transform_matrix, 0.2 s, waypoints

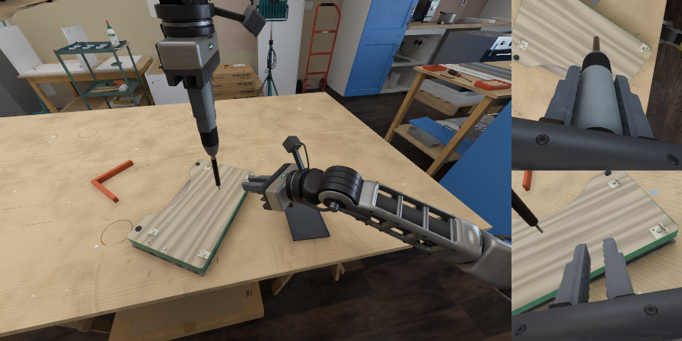R 453 42 121, 45 77 -46, 85 -53 -6, 15. L 428 111 300, 1 -1 -100, -100 -2 -1, 32. Base. Head 4 42. Camera 124 6 460, 74 5 -67, 7 -100 0
right matrix: 0.287 0.847 0.447 0.453 0.360 -0.528 0.769 0.042 0.888 -0.060 -0.456 0.121; gripper: 0.015
left matrix: 0.024 -1.000 0.006 0.428 -1.000 -0.024 -0.010 0.111 0.010 -0.005 -1.000 0.300; gripper: 0.032
base: 0.000 0.000 0.000
head: 0.069 0.732

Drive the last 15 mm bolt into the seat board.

right matrix: 0.455 0.817 0.355 0.458 0.545 -0.571 0.614 0.046 0.704 -0.086 -0.705 0.128
left matrix: 0.283 -0.959 0.003 0.404 -0.959 -0.283 -0.009 0.154 0.010 0.000 -1.000 0.289; gripper: 0.000
head: 0.067 0.733
